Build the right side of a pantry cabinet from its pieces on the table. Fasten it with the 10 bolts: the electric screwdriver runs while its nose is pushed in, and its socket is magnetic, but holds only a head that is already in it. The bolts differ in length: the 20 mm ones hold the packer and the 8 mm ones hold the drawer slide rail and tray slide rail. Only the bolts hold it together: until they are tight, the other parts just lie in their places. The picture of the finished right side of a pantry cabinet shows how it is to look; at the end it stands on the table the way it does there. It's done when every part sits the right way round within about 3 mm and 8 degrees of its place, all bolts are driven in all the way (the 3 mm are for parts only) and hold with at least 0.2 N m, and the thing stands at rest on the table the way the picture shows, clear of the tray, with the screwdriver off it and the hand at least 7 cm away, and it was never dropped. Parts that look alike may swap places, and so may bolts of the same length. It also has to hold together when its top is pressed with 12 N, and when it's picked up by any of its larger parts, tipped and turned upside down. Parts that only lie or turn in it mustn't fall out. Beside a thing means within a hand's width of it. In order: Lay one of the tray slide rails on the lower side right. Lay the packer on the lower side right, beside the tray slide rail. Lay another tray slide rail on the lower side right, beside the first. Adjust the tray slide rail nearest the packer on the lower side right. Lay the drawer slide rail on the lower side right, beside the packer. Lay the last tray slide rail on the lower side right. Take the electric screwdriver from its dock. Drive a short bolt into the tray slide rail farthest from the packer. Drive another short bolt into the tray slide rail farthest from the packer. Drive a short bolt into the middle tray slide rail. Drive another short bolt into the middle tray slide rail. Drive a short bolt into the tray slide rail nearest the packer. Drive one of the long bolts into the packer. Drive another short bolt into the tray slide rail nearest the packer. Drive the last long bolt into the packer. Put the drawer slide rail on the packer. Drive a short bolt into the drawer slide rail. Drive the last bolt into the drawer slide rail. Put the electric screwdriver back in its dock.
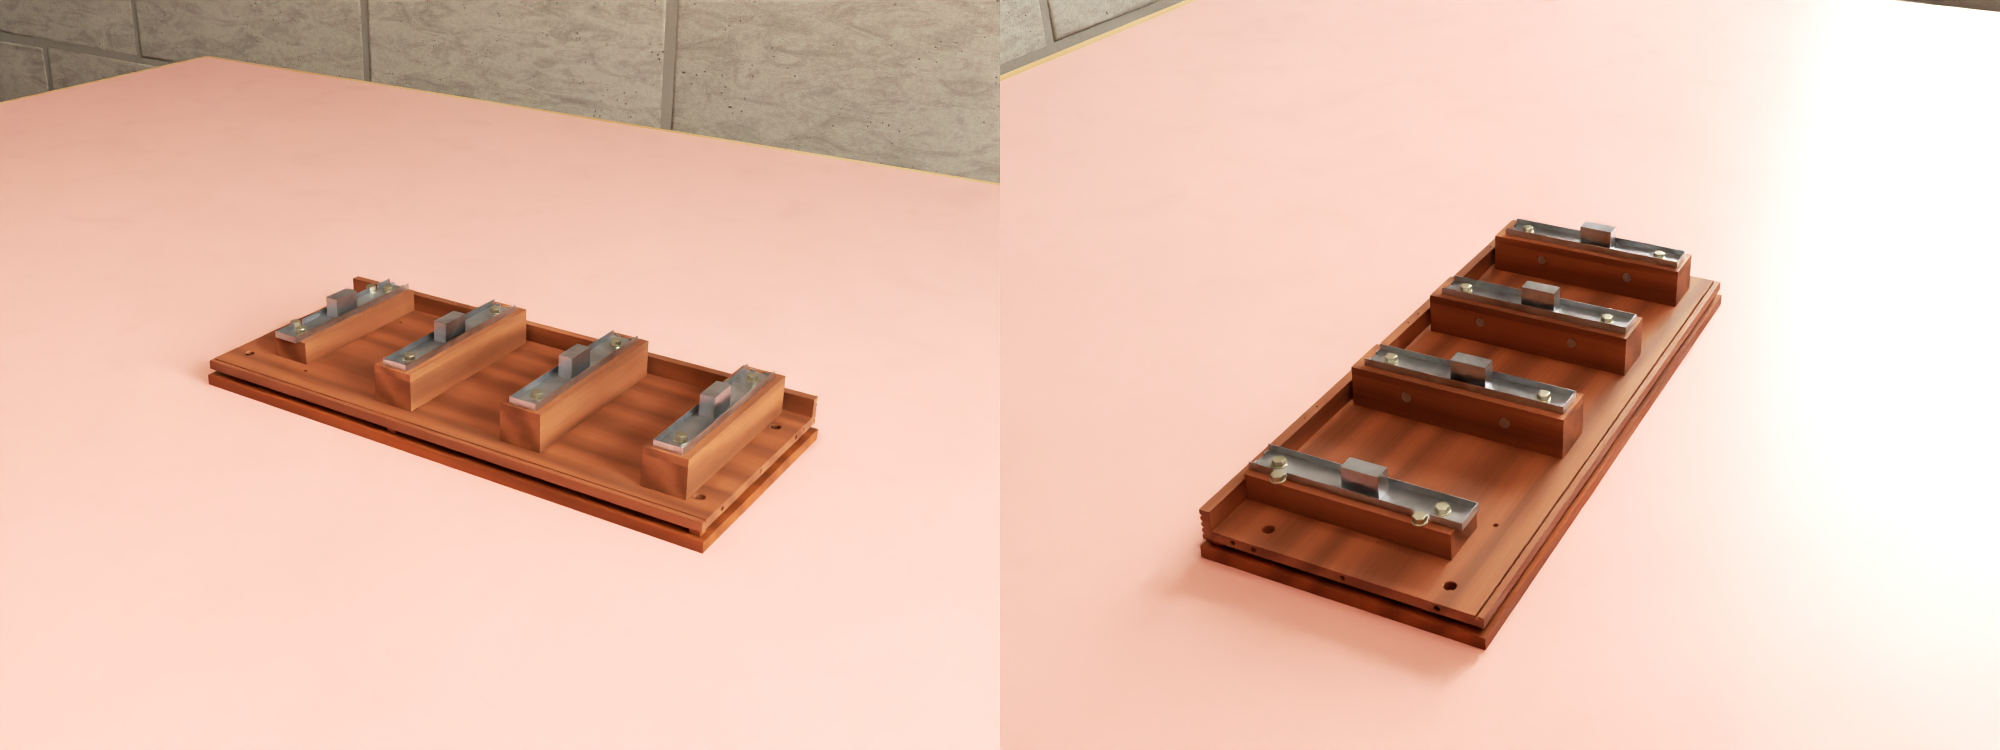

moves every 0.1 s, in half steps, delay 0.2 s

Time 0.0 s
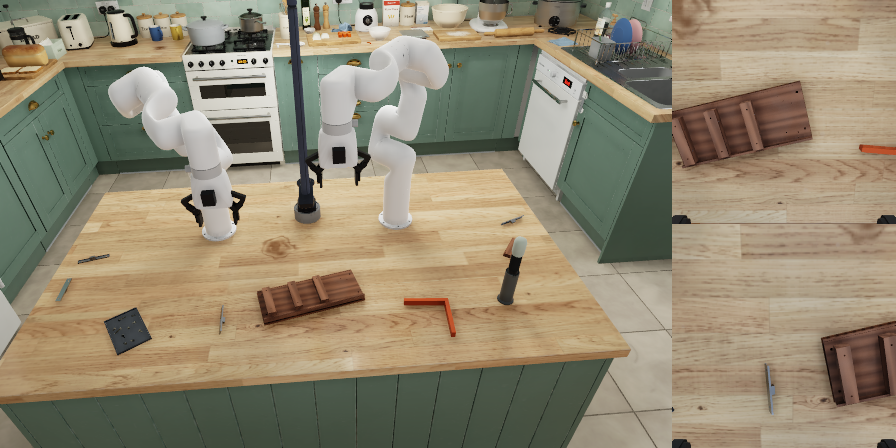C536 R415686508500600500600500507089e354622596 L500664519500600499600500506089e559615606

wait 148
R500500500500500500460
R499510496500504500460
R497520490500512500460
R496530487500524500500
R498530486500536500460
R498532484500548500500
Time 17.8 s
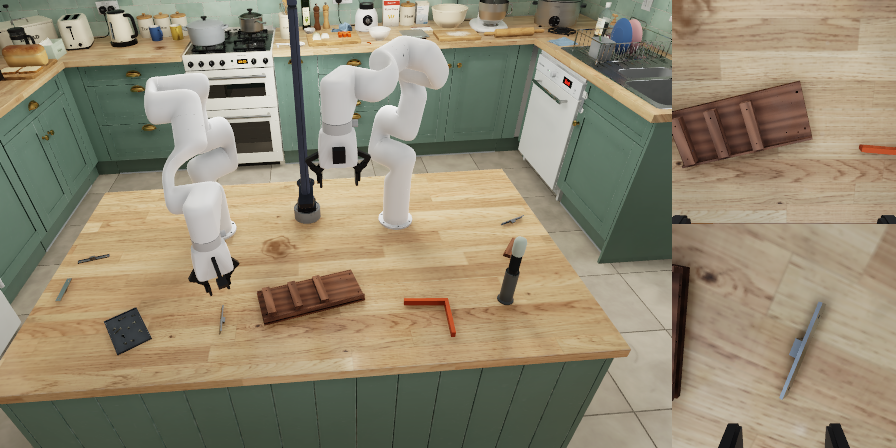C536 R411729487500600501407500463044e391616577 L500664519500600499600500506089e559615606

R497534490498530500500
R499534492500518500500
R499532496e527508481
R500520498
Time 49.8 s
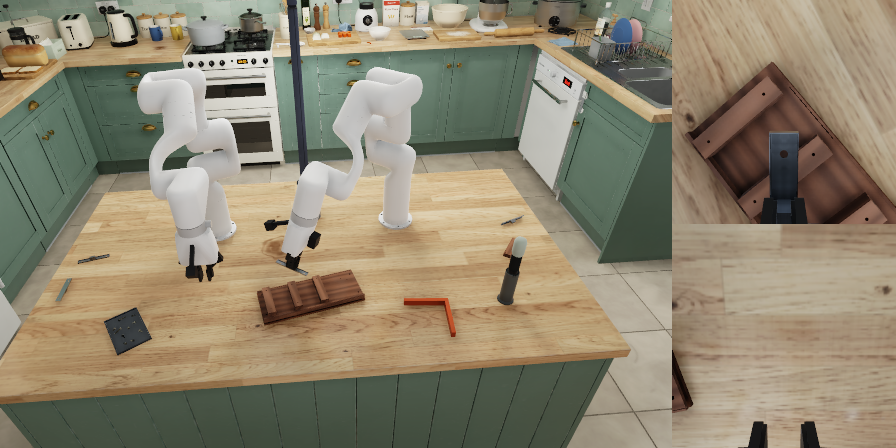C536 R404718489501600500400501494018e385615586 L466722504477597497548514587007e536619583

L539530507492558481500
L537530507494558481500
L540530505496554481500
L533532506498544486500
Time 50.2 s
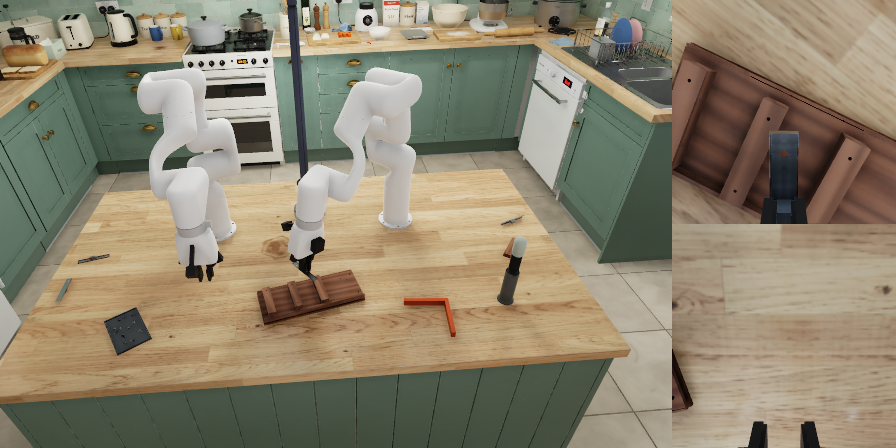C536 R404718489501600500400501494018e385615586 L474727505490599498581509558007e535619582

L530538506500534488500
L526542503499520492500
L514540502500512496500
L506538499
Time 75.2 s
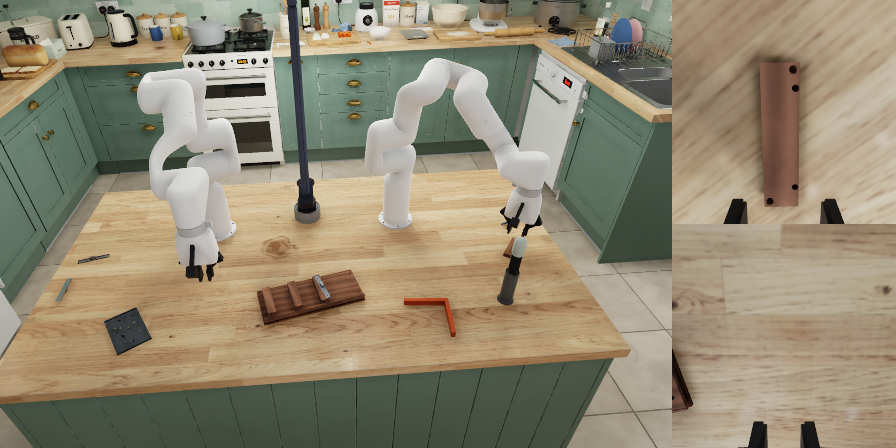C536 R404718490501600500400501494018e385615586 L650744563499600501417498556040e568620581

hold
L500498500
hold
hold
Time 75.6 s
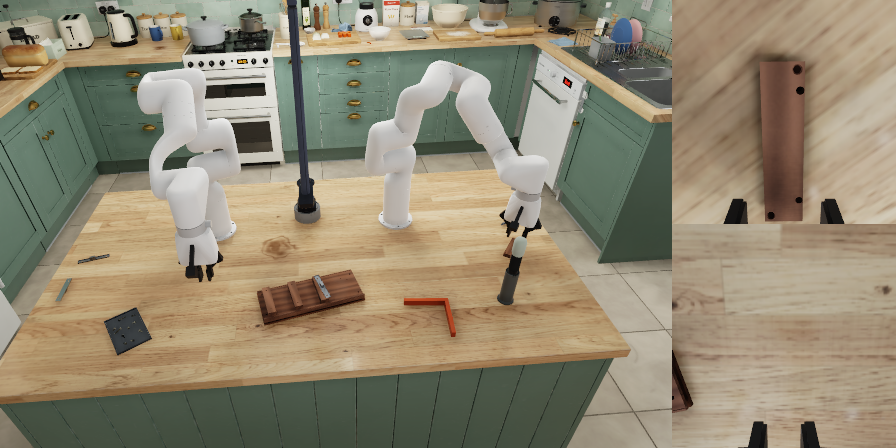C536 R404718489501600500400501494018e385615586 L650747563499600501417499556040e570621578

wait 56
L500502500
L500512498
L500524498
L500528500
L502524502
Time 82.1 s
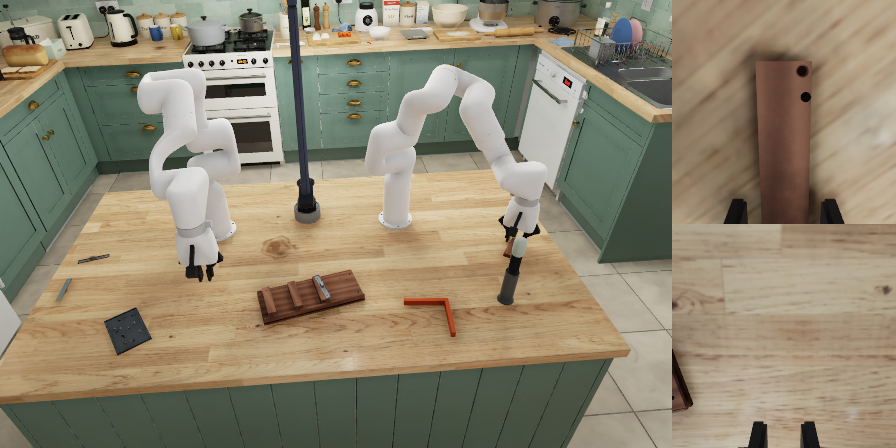C536 R404718489501600500400501494018e385615586 L650752563499600501417499556040e572624574

hold
hold
hold
hold
hold
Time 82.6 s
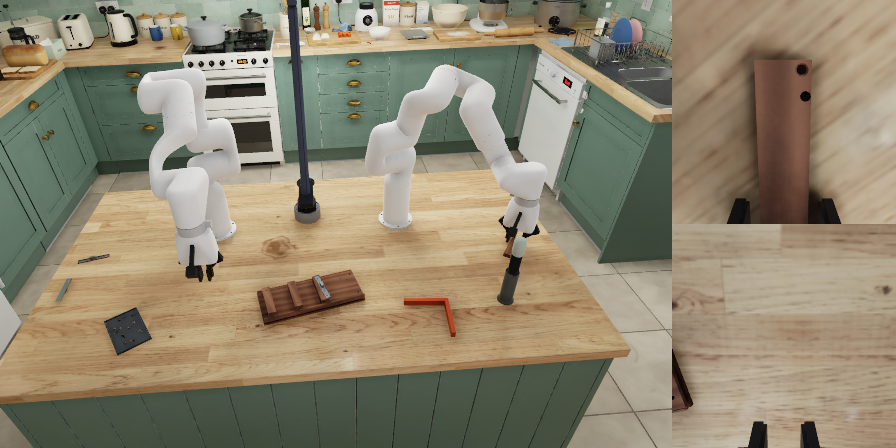C536 R404718489501600500400501494018e385615586 L650752563499600501417499556028e572624574

hold
hold
hold
hold
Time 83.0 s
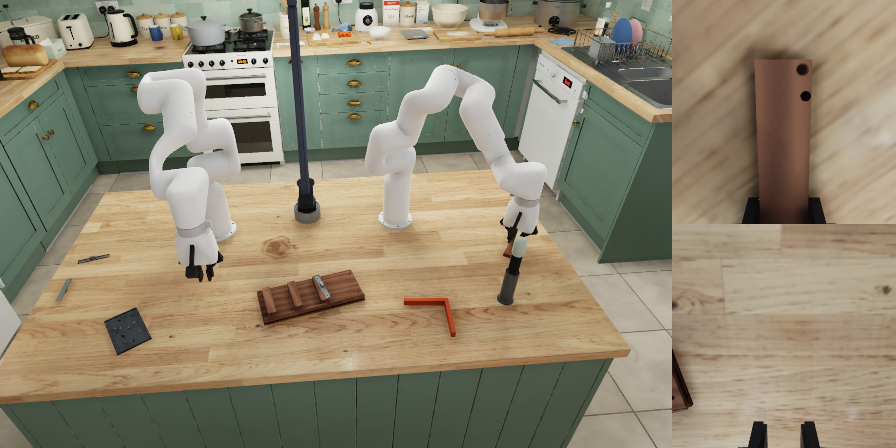C536 R404718489501600500400501494018e385615586 L650752563499600501417499556023e572624574

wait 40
R508500501500500498522 L500490500
R526498503501502494500 L500476500
R552496506500504488500 L496452498500498502500
R575496511501508478500 L488434499499496506500
R593494514504512466500 L474422499499492510500
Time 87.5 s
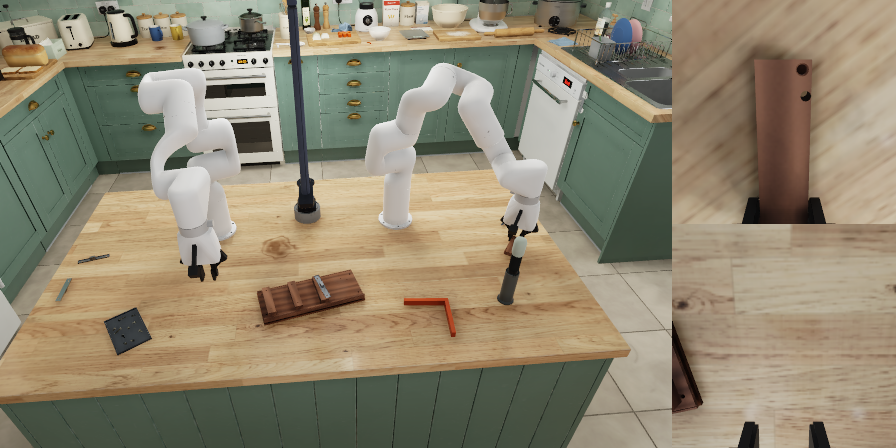C536 R407717490503600501400503495032e385615586 L650749563499600501417499556023e571623576

R601492515505514458500 L452424500501486520500
R611488516506516450500 L428430497502478529500
R611488518508516449500 L410442495503474537500
R607488513511516447500 L394458493505472541500
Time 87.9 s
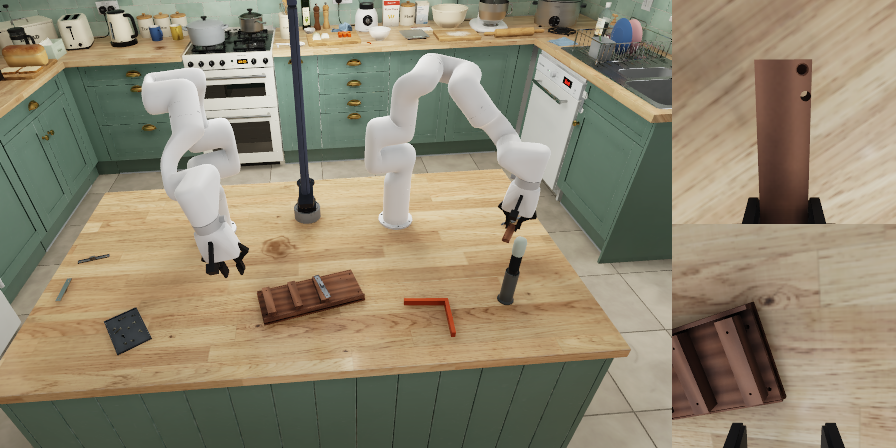C536 R427716493527596502404527503040e386615586 L643734562490600500414492550023e565617590

R611490514513516447500 L387466488505472543500
R609490512515514447500 L380474489508472545500
R607486513515512447500 L382476491510472546500
R605486513515512447500 L382474489512472546500
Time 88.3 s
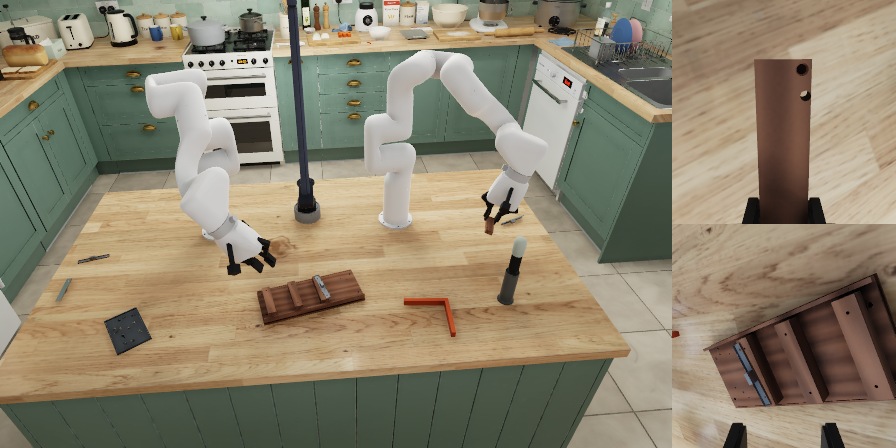C536 R452713496563577505423561518040e388615583 L619725560461592498412463529023e561616606

R609486516515512447500 L386472490513474544500
R611488514517512448500 L389472482515476544500
R611488516519510446500 L388472476517476544500
R611488516519508446500e553522450 L389472466520478547500
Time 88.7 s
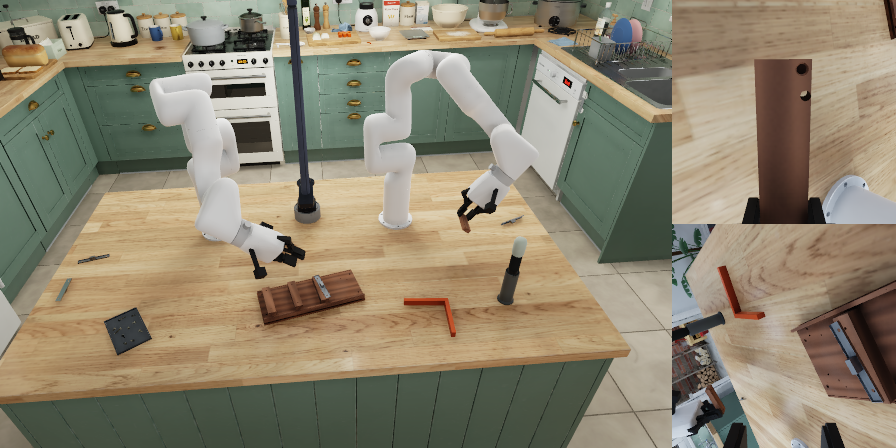C536 R474710499586550506451581532040e394617576 L596720558437577496423437509023e559616610

R607484513519506448500 L399470457521480545500
R609484512518504454500 L400470447523482545500
R607484511515504460500 L409470440523482545500
R603484511512502469500 L408470430523484545500
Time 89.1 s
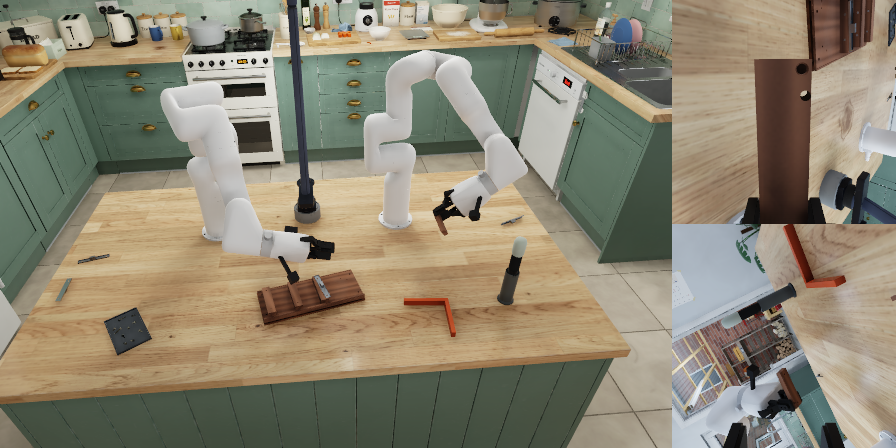C536 R493708502598520507478588543040e402620568 L577715551419558496442419491023e560616607

R595492514509502479500 L409470422525486545500
R575492509504502486500 L413470421525488543500
R555498509 L413472421527490546500
R530498500 L417472421525492543500
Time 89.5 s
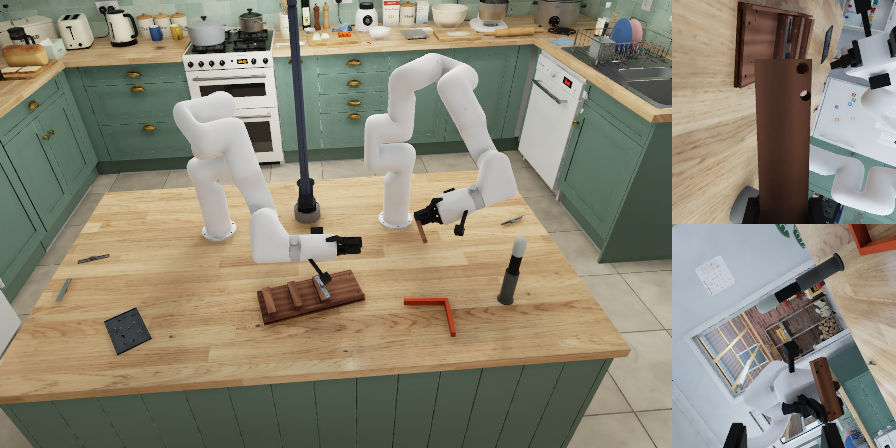C536 R515705505600500507496586550040e413627560 L556708535404529495474409469023e561616590

R514500500 L415474421523494539500
L424478430518496531500
L435484439511496522500
L447488455506496513500
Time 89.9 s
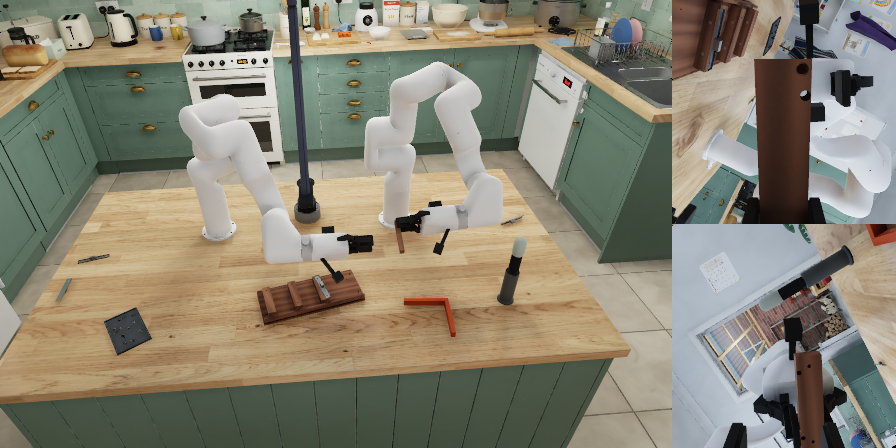C536 R519705505600499507497586550040e415628560 L540702520400505495498412453023e559620576

L457494474
L471498490
L486500496
hold
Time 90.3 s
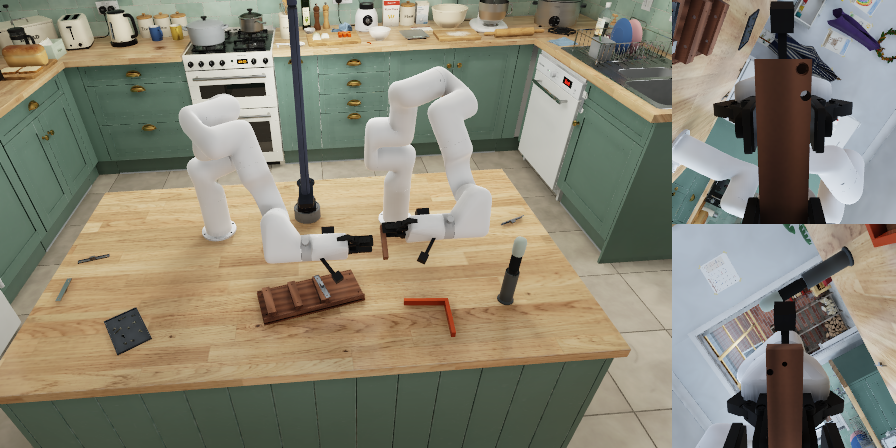C536 R519705505600499506497586550040e415628560 L531701514400499493504413451023e557621574

hold
L500500500
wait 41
R506500501
R520500502
R532498504
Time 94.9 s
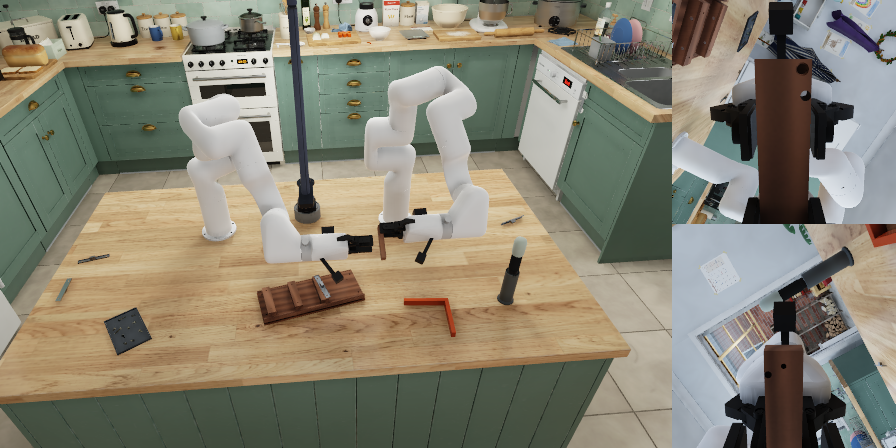C536 R519705505600499506497586550040e415628560 L531701513400499493504413451023e557620575

R536498504
R528500501
R516502504
hold
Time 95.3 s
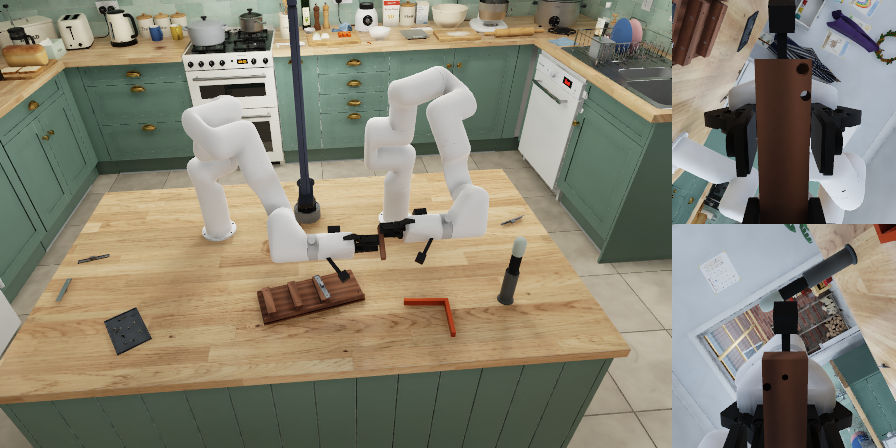C536 R525705505600499507497586550040e417630559 L530701513400499493504413451023e557620575

hold
R500500500500500500460
hold
R500500500
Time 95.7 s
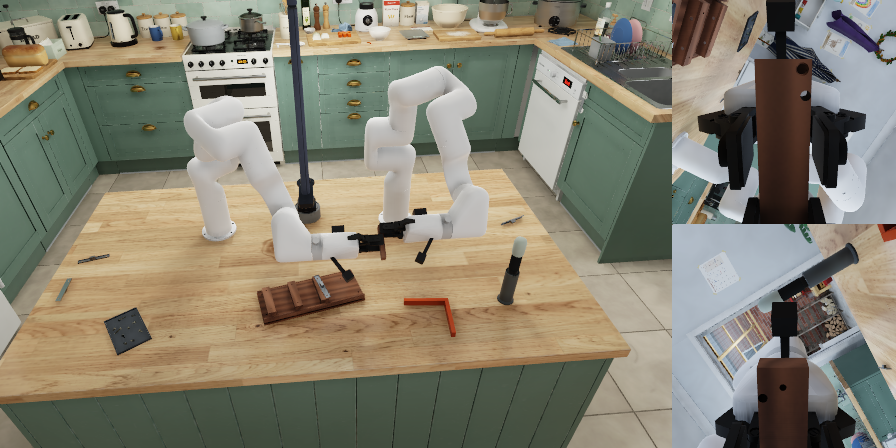C536 R526705505600499507497586550040e418630559 L531701513400499493504413451023e557620575

hold
hold
hold
hold
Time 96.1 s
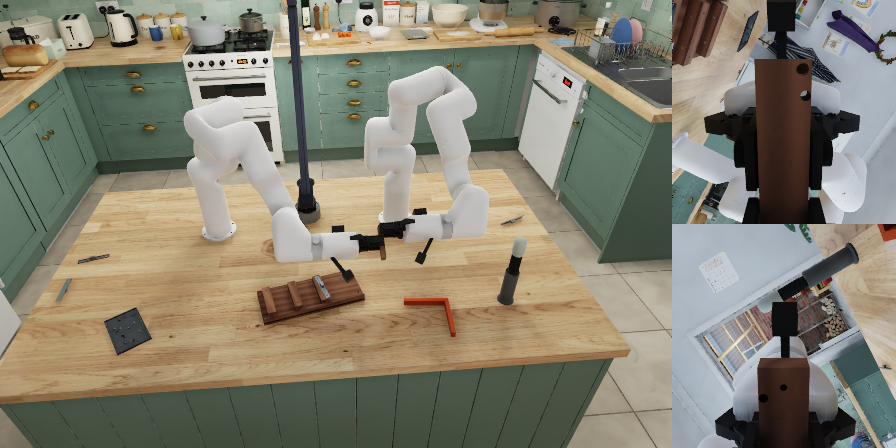C536 R526705505600499507497586550023e418630559 L530701513400499493504413451023e557620575

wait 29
L500500500500500500514
hold
hold
hold
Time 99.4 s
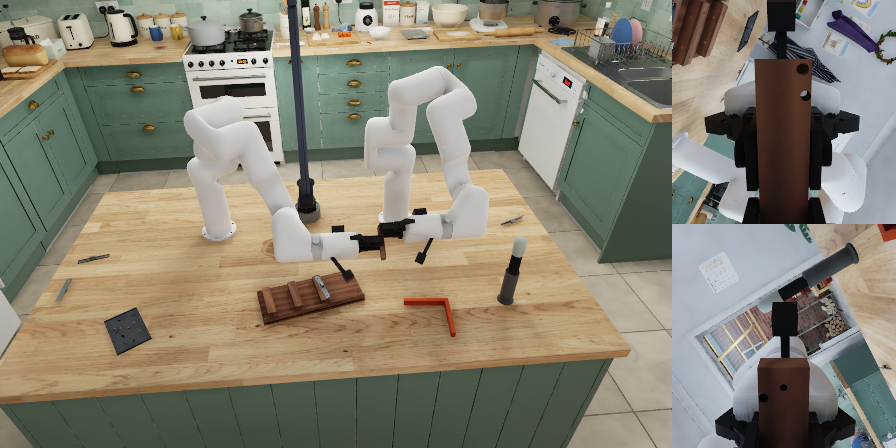C536 R526705505600499507497586550023e418630559 L530701513400499493504413451024e557620575

hold
hold
hold
hold
